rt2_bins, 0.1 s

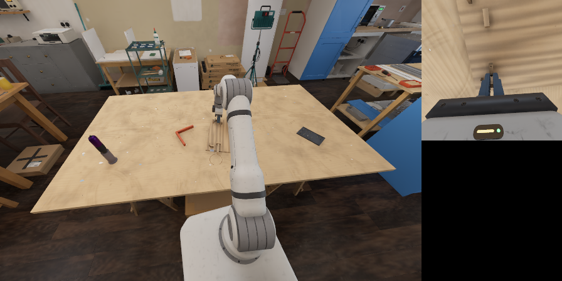R 723 -113 41, 1 0 -100, -93 36 0, 6. Base. Head -14 48. Camera 0 130 675, 65 -17 -74, -25 -97 0

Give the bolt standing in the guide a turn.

0 128 128 128 128 128 128 255 128 128 128 128 128
